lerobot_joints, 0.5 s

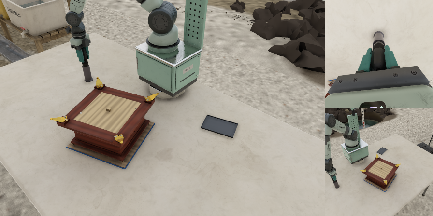R joints 60 39 5 117 -8 25 -153, 241 -380 900, 0 0 -100, -97 -25 0, 31. Camera 862 762 1583, -56 -52 -64, -68 73 0
{"j1.pos": 59.7, "j2.pos": 38.7, "j3.pos": 5.4, "j4.pos": 117.0, "j5.pos": -8.5, "j6.pos": 24.8, "j7.pos": -152.6, "grip.pos": 33}

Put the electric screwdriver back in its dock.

{"j1.pos": 59.8, "j2.pos": 38.4, "j3.pos": 5.5, "j4.pos": 117.0, "j5.pos": -8.4, "j6.pos": 25.1, "j7.pos": -152.6, "grip.pos": 49}
